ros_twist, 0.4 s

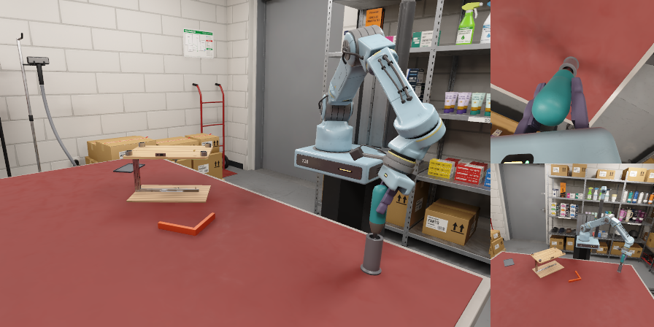R 516 403 172, 22 -27 -94, -77 -63 0, 34. Base. Camera 1225 701 450, -66 -70 -26, -73 68 1

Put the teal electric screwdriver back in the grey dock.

twist: {linear: {x: 0.002, y: 0.000, z: -0.044}, angular: {x: 0.00, y: 0.00, z: 0.00}}
gripper: {position: 0.000}
cmd_vel: {linear: {x: 0.000, y: 0.000}, angular: {z: 0.000}}
